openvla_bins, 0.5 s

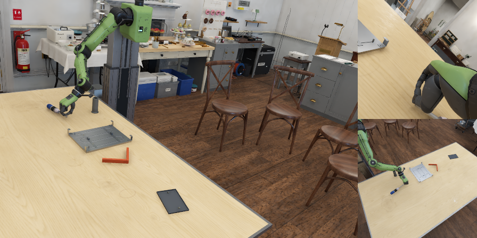R -688 -19 1929, -29 88 38, -60 14 -79, 0, tips 18 38 106, 20 51 107, 6 44 64, -10 42 58. Base. Camera 1657, 15 -90 -40

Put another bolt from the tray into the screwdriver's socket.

130 138 145 133 130 125 0 128 128 128 128 128 128 128 128 128 128 128 128 128 128 128
